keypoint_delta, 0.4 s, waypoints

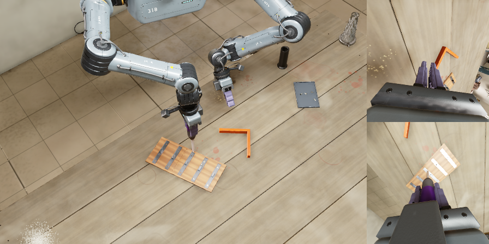R -63 1344 923, 0 100 1, 42 0 -91, 33. L 102 1487 1147, 24 82 -52, 18 -56 -81, 10. Base. Camera 1563, -6 81 58, 100 7 0

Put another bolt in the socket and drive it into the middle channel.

R490528504519500472480500530 L583499516528509530496505512 B500500500
